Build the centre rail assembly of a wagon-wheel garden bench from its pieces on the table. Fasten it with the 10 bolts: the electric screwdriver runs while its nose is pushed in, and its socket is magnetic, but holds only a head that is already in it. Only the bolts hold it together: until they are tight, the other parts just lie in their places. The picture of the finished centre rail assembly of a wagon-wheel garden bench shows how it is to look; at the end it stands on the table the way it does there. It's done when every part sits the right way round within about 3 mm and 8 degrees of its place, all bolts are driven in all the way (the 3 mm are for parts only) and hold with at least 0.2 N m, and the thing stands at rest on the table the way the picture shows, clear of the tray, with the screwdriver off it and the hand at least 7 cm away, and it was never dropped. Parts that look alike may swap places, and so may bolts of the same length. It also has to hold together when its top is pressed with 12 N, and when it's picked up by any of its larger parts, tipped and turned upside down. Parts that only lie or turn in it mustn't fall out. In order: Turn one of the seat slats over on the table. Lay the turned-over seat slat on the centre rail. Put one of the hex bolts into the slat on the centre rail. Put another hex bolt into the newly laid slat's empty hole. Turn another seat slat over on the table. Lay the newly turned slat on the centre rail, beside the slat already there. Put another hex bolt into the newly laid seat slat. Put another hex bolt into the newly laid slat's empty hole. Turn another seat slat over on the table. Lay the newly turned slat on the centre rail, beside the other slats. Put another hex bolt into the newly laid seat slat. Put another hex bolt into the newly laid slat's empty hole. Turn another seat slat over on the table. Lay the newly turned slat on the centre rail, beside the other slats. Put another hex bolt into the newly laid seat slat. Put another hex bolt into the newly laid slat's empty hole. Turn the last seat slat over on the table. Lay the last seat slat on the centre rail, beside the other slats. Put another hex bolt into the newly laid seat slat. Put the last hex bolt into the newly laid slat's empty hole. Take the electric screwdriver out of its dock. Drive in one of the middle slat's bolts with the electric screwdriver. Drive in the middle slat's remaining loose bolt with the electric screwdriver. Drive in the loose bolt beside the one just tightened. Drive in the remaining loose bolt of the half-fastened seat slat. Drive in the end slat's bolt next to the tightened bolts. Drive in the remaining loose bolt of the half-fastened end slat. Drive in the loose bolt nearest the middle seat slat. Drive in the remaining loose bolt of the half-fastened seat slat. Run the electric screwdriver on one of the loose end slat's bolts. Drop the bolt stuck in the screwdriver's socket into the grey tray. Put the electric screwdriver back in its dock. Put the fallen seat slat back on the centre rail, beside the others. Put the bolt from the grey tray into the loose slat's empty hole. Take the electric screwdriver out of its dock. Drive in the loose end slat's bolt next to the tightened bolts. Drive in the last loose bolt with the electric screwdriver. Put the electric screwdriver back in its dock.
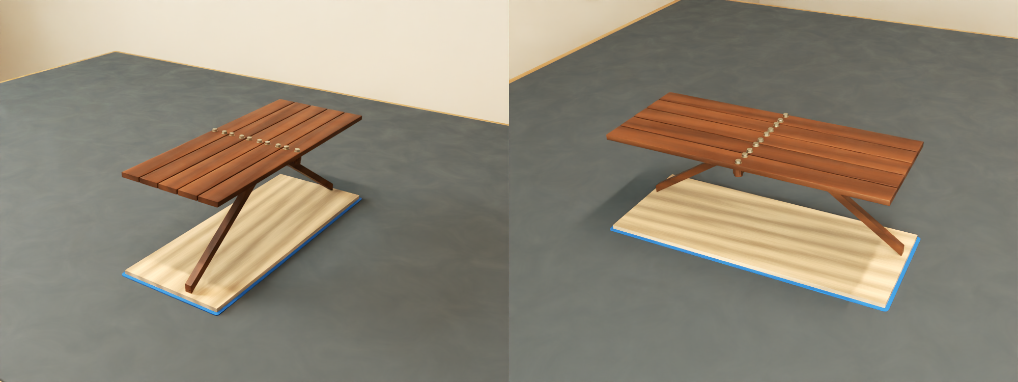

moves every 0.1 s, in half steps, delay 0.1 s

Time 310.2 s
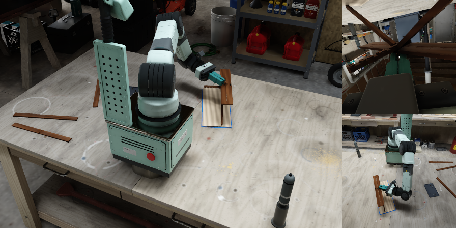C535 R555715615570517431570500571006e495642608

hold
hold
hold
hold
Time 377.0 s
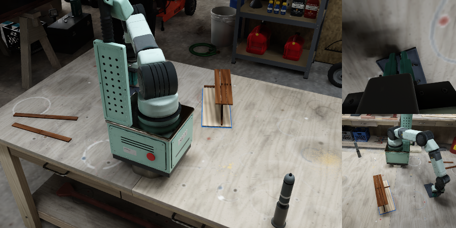C535 R446744662499600497593499463010e458633602

R496500489
R496500491
R496502491
R496502491
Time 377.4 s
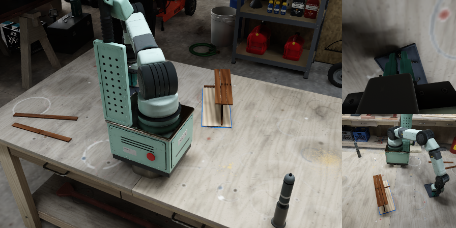C535 R445745659499600497592500462010e457631601

R496500489
R496500489
R496502489
R496504489
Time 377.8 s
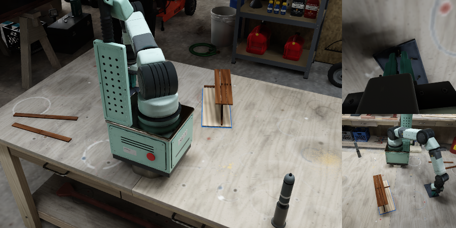C535 R444745657499600497592500462010e457629601

R496504489
R496504491
R496506491
R496510493
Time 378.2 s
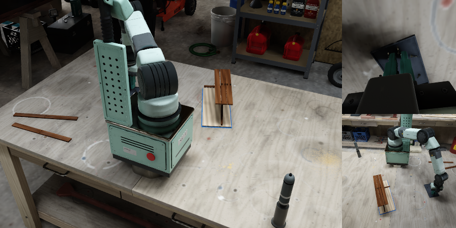C535 R443746655499600498592500462010e456629600

R497512496
R500512498
R498512500
R500510502
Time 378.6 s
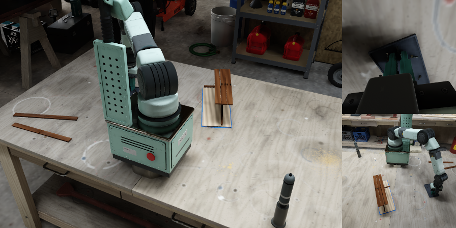C535 R443748654499600497592499462010e455630601

R500506502
R502504500
R500504500
R500500500
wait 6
R500500500500500500490
hold
hold
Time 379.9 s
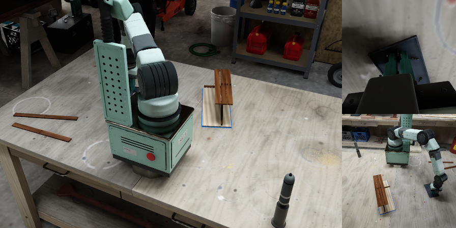C535 R443749655499600497592500462009e455631601

hold
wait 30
R502498500
R502490500
R505480497
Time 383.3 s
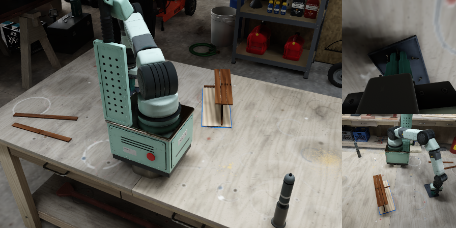C535 R443749654499600497592500462006e455631601

R513464493500498502500
R526452489499492506500
R546448477496484511500
R562452461495478515500
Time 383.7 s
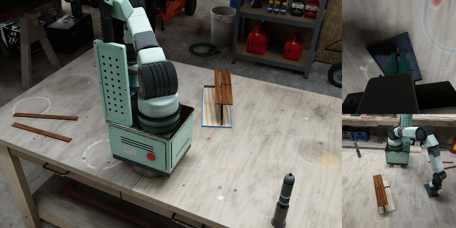C535 R447741653497600497594502466006e459624600

R573456447493474518500
R583456437491470518500
R585456436485466517500
R589456444478464514500
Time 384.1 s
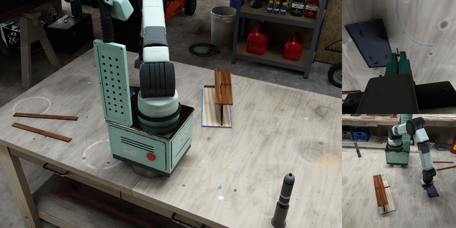C535 R463732641486599491598513484006e478611597

R592458449472464512500
R597460454467462507500
R602462457462460501500
R604462459456458496500
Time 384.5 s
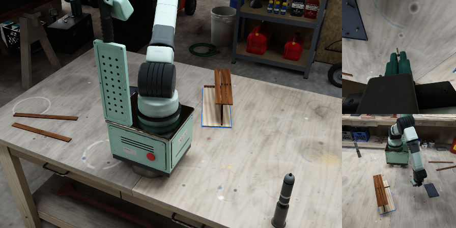C535 R485722630486592463598519511006e496608596

R607460463453458491500
R612458468453456487500
R615460475453456481500
R618462481452456473500
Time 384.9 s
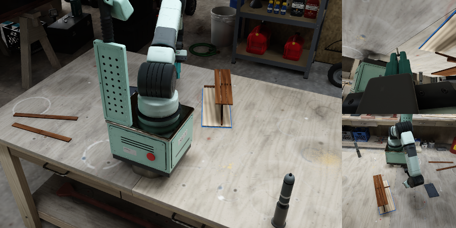C535 R504714624504578438593519531006e498614598

R618464491455456466500
R620466499456458462500
R618470507459462459500
R616474512462464454500
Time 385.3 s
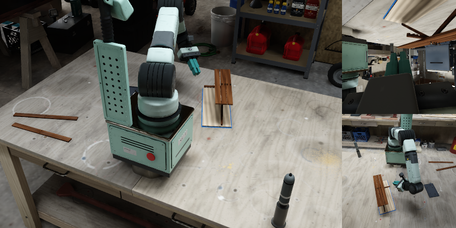C535 R529707622540551424585512552006e496625603

R609484517466466454500
R595498518471470459500
R568520513482478469500
R534534509490486482500
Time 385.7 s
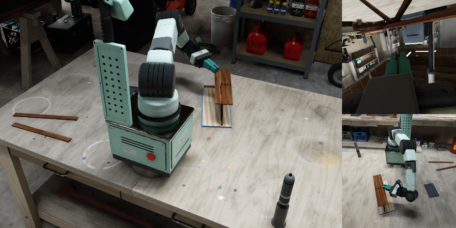C535 R550705625566519427574503567006e494640607

R514536507
R503528505
R500512502
hold
